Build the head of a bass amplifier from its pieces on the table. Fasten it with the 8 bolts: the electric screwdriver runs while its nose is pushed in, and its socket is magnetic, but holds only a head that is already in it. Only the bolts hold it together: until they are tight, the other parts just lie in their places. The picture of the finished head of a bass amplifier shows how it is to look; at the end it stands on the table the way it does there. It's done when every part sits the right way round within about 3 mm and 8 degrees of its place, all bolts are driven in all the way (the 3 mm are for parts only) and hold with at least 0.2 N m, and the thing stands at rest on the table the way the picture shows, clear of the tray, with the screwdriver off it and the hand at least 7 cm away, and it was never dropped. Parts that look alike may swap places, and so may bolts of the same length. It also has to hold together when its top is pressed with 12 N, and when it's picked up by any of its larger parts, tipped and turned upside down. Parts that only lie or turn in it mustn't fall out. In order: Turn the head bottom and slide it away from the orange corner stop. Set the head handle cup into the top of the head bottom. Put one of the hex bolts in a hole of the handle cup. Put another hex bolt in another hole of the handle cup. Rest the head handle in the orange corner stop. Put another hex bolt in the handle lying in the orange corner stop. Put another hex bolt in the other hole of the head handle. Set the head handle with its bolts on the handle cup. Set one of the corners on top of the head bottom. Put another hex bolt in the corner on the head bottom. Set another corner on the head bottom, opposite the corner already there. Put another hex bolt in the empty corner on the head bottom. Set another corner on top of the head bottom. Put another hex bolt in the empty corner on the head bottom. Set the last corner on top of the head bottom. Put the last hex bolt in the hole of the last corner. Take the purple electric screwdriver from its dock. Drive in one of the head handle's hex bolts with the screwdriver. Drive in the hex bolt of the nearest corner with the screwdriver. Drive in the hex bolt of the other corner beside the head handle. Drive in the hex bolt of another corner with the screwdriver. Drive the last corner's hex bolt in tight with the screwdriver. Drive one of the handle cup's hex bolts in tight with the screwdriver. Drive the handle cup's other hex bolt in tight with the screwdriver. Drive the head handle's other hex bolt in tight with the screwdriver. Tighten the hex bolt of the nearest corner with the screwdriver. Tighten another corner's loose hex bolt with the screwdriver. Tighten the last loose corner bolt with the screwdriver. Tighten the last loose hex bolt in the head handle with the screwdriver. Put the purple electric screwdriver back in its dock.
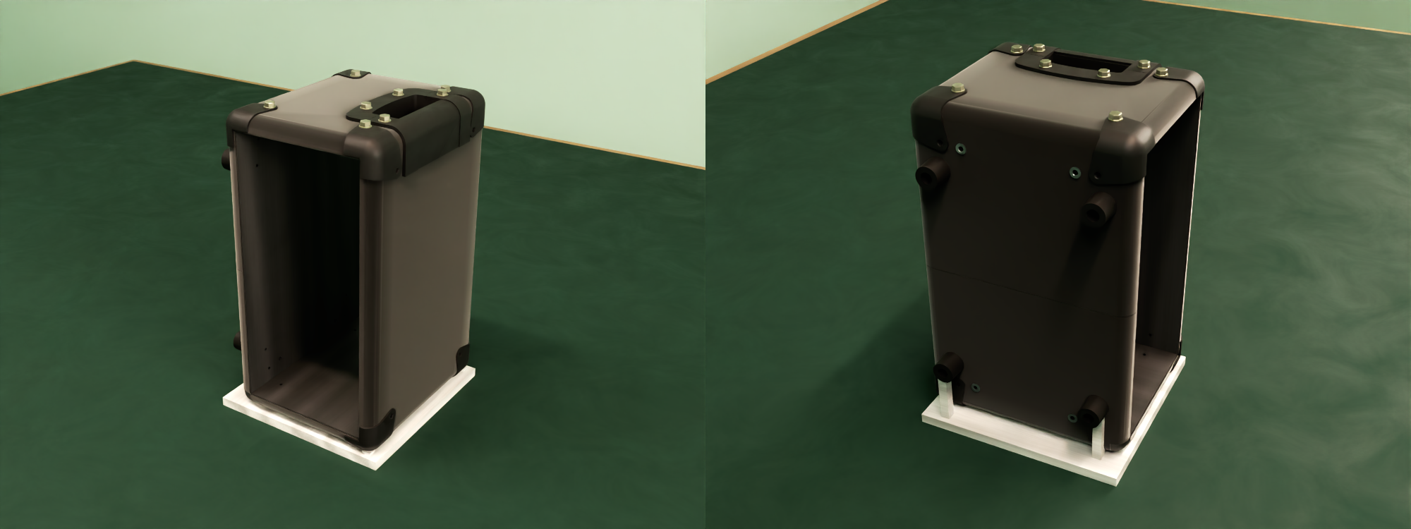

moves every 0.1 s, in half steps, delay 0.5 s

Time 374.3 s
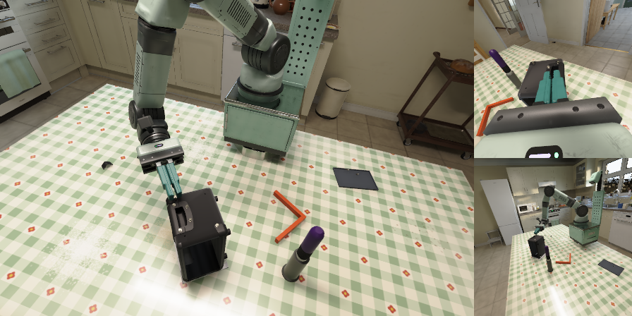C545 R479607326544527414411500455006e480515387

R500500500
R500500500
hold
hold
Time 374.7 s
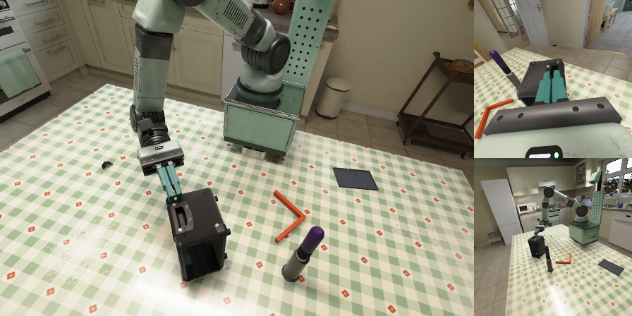C545 R479608326544523413411501455006e477517388

hold
R500500500500500498500
R500500502499500496500e489506507
hold
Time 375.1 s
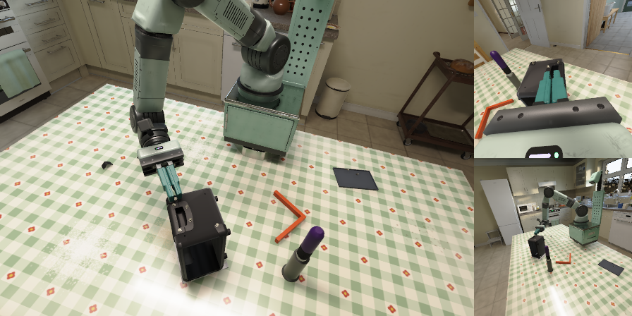C545 R479608326545523413411501454006e477517388

hold
hold
hold
hold
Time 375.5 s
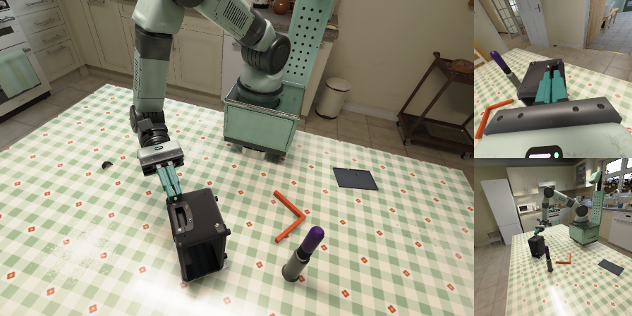C545 R479608326545523413411502455006e477518388

hold
hold
hold
R502504500
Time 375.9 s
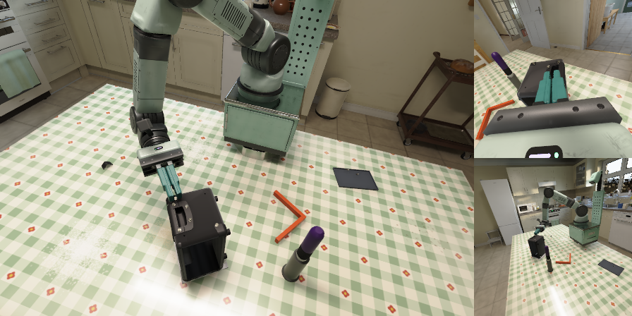C545 R479608326545521413411502455006e475518389

R502506500e494504503
R502506500
R500504500
hold
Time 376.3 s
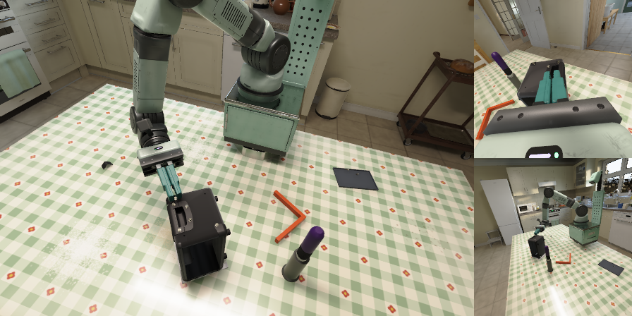C545 R479608326545521413411502455006e475518389

hold
R500502500502500500500
hold
hold
